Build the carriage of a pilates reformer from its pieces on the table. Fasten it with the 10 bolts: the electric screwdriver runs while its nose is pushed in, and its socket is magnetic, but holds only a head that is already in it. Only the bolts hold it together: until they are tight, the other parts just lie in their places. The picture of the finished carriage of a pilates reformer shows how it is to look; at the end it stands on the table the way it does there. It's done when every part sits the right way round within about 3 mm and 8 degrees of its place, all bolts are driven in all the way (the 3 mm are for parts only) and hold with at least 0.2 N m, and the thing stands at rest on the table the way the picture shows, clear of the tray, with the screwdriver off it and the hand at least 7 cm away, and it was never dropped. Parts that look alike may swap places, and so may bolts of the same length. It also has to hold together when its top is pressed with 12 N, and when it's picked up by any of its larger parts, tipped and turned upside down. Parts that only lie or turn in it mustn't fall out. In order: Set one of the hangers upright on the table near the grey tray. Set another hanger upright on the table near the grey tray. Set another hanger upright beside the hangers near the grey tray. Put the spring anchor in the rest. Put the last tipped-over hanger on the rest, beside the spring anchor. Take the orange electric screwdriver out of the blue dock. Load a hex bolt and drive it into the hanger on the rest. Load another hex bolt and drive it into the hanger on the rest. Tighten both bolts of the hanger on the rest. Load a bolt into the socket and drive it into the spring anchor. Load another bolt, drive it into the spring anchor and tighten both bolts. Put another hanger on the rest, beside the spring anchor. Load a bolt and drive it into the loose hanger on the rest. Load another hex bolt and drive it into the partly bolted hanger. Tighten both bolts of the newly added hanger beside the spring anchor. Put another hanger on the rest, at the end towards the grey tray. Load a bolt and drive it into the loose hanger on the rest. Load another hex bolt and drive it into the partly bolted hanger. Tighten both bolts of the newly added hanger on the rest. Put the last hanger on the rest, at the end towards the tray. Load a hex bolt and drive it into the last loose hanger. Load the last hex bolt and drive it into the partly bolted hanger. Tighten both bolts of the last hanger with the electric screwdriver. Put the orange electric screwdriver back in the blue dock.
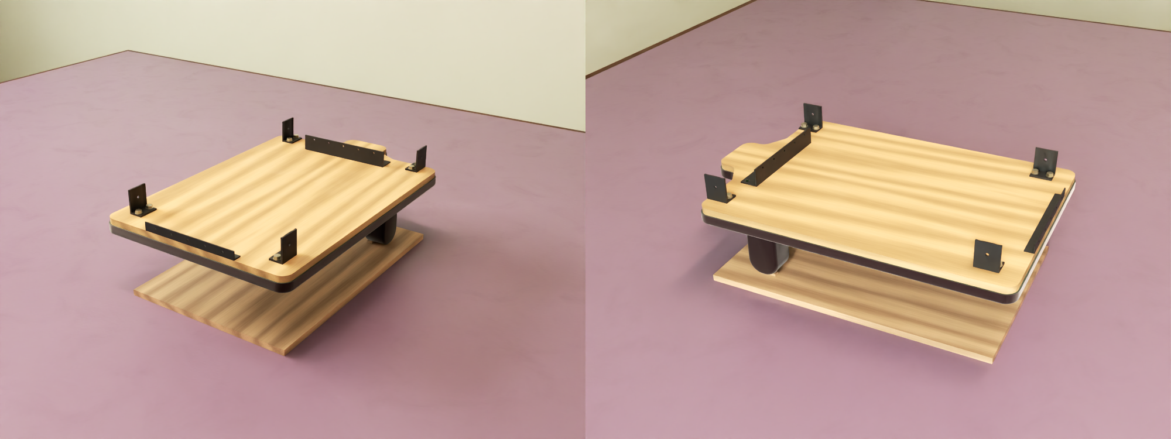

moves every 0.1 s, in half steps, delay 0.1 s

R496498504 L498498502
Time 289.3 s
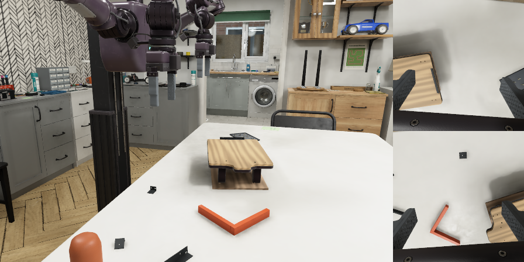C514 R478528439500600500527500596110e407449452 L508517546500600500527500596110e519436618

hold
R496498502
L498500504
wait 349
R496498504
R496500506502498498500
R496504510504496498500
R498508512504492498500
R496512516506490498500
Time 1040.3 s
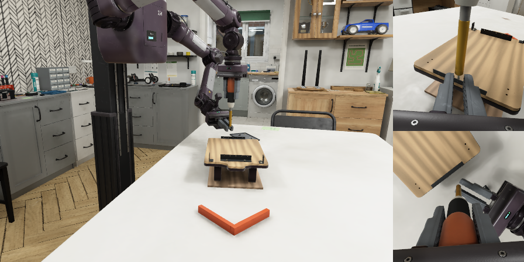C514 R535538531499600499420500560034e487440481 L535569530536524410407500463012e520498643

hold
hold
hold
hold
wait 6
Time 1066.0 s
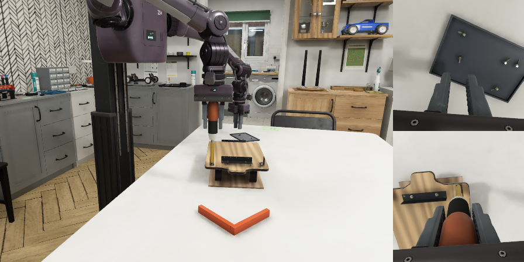C514 R513551458500600500400500509034e449446440 L554587608500600500562500421020e523471657

R492492498
R494488498
R496490498
R496488498 L498498500
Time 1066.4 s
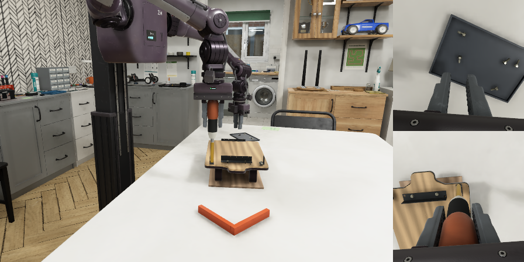C514 R513549458500600500400500509034e448445440 L554587608500600500562500421020e523471658

R494486500
R494480500498500500500
R496476500
R500474502
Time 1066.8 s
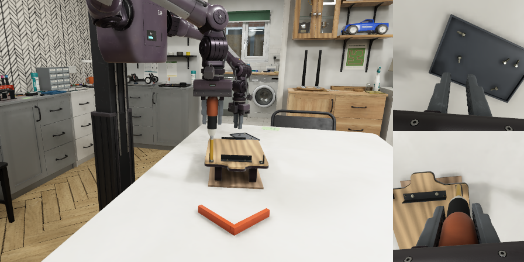C514 R512546458500600499400500509034e448444440 L554587608500600500562500421020e523471658

R502472502
R508472502
R512476504
R514480506
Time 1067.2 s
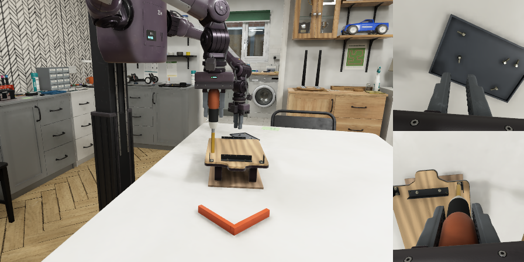C514 R514540458500600499400500509034e448442440 L554587608500600500562500421020e523471658

R514486506
R508490504
R502494502
hold
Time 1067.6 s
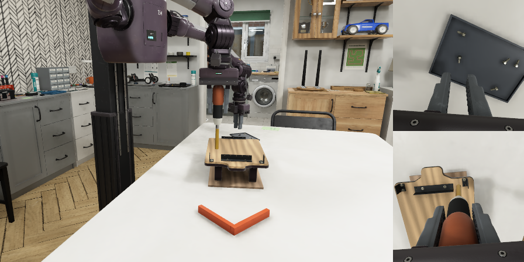C514 R517539459500600499400500509034e450441441 L554587608500600500562500421020e523471658

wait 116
L498498500500500500489
L498500502
hold
L498502502
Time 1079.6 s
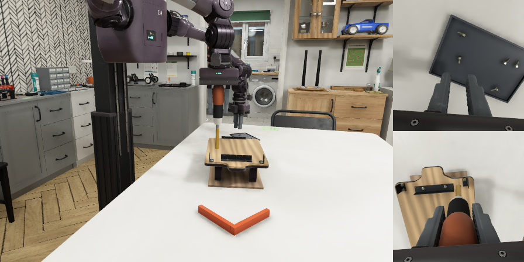C514 R517539459500600499400500509034e450441441 L554587608499600500562500421020e523471658

L500504500
L500506500
L498504502
L498504502
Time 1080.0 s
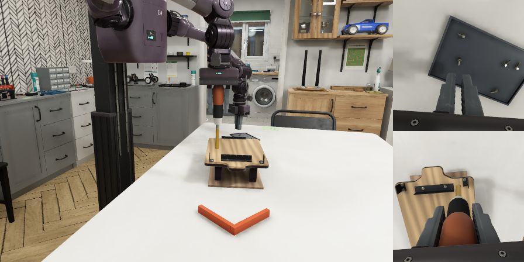C514 R517539459500600499400500509034e450441441 L555589609499600500562500421007e523471657

L498504500
L500504500
L500504502
L498506500
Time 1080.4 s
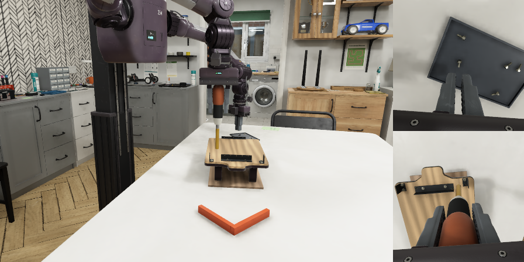C514 R517539459500600499400500509034e450441441 L555590609499600500562500421007e523472657

L498506500
L500504500
L500504502
L500504502
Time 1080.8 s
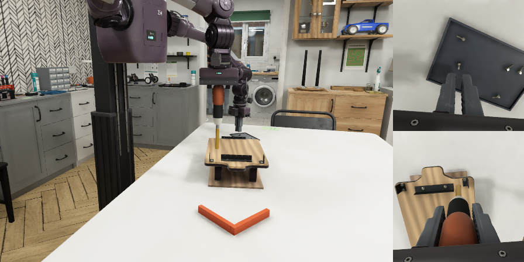C514 R517539459500600499400500509034e450441441 L555591609499600500562500421007e524473656

L500504502
hold
L498504500
L498504500
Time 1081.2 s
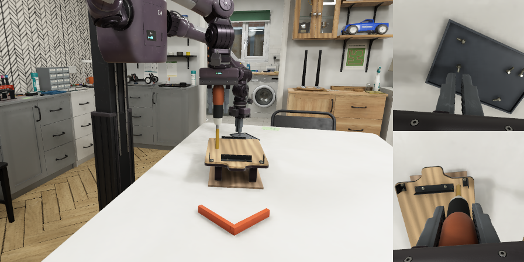C514 R517539459500600499400500509034e450441441 L556592609499600500562500422007e524473656

L498504502
L498504502
L498504500
L498504500
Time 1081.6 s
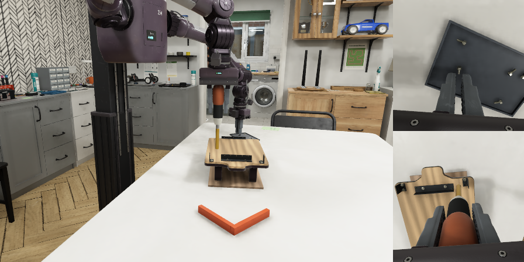C514 R517539459500600499400500509034e450441441 L556594609499600500562500421007e524474655

L498504500
L498504500
L498504500
L498504502
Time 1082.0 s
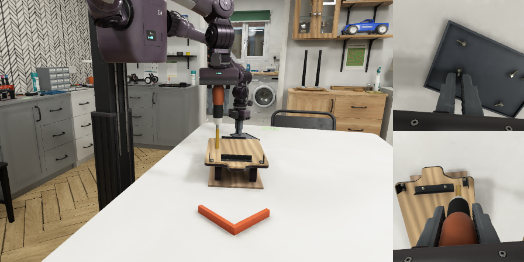C514 R517539459500600499400500509034e450441441 L556595609499600500562500421007e524474655

L498504502
L498504500
L498504500
L498504500
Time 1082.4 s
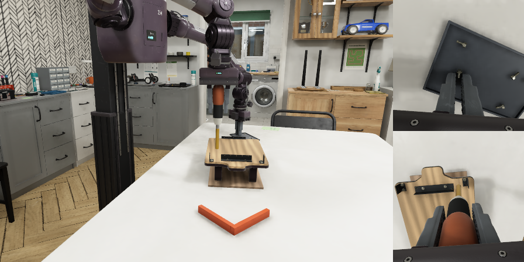C514 R517539459500600499400500509034e450441441 L556596609499600500562500421007e524475654

L498504500
L498502500
L498502498
L498500498
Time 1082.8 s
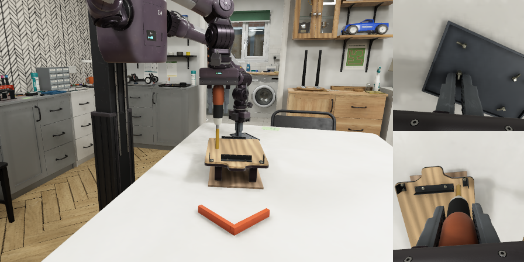C514 R516539459500600499400500509034e450441441 L556597609500600500562500422007e525476653

R498498500
hold
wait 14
L498500500500502500493
hold
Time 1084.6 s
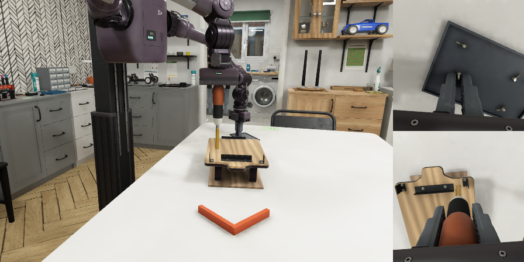C514 R517539459500600499400500509034e450441441 L556597609500600500562500421007e525476653

hold
hold
hold
hold
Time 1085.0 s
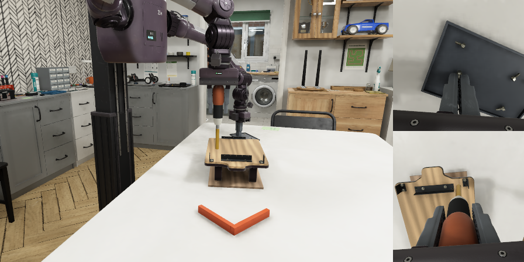C514 R517539459500600499400500509034e450441441 L556597609500600500561500421002e525476653

hold
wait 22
L498496500
L498490500
L498482498498502498500
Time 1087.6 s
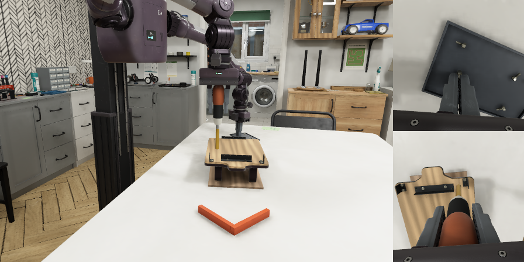C514 R517539459500600499400500509034e450441441 L556597609499600500561501421002e525475654

L496476494494508496500
L496470488490514494500
L498466480488520492500
L496466474484524492500
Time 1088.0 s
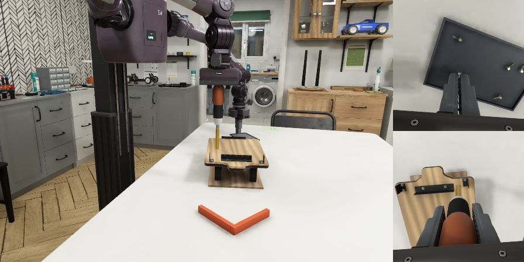C514 R517539459500600499400500509034e450441441 L555592607503600495555494417002e522472659

L491468468482526490500
L489472464484528488500
L489474462484528488500
L487478460484528486500
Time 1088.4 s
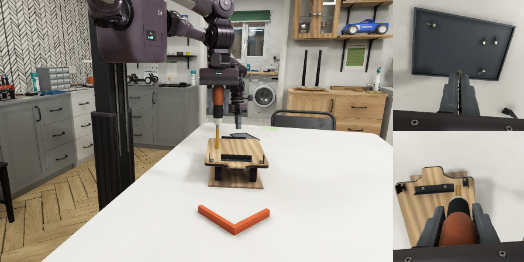C514 R517539459500600499400500509034e450441441 L554585600508598482536480409002e518469664

L485480458484526486500
L485484458484526484500
L487484456484526484500
L485484456484526482500
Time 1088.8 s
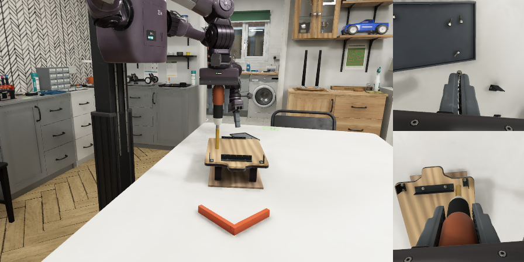C514 R517539459500600499400500509034e450441441 L552581591513594468514466407002e515469666

L485484456484526482500
L485484456486526480500
L487484456486524480500
L487486456486524478500
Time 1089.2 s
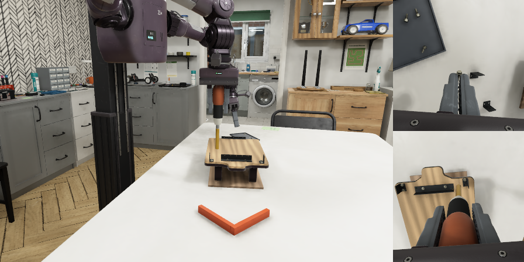C514 R517539459500600499400500509034e450441441 L549578581518587454490456411002e514470667

L485486456486524478500
L485488456488522478500
R498494502 L485490456488522476500e514508488
R500488514500496500500 L485490456488522474500
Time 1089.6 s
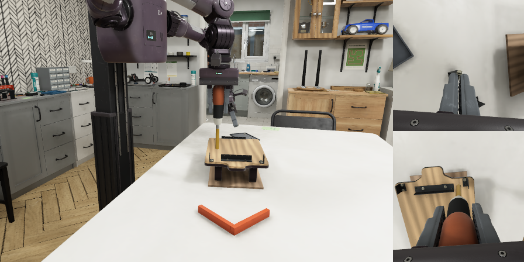C514 R517539459500600499400500509034e450442442 L546576571523579442467451420002e515471666

R504480528500492500500 L487488456488520474500
R511470548500488500500e526480516 L483490458488520476500
R515468566500484500500 L485490458488520474500
R517470580500482500500 L487490458488518472500
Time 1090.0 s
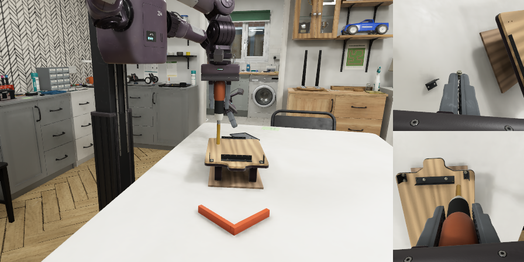C514 R519534467500600499400500502034e454438444 L544573561527568432445452431002e517474663

R518474588500482500500 L485492458490516472500
R520474592500480500500e549482539 L485490456490516472500
R522476590500480500500 L487490456489516470500
R524480590500480500500 L487490456489516470500
